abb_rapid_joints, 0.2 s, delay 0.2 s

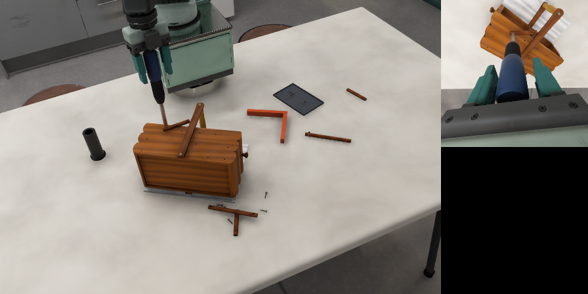R joints 22 10 -4 119 6 44 -39, 373 -195 337, 14 -1 -99, -16 99 -3, 57. Camera 1240 -337 920, -67 22 -70, 39 92 -8
MoveAbsJ [21.7,10.3,-4.3,118.7,5.7,43.5,-39.4], vmax, fine, tool0;
g_MoveTo 56.6;

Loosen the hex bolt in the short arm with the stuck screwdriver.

MoveAbsJ [21.7,8.0,-4.5,117.2,5.1,47.3,-39.0], vmax, fine, tool0;
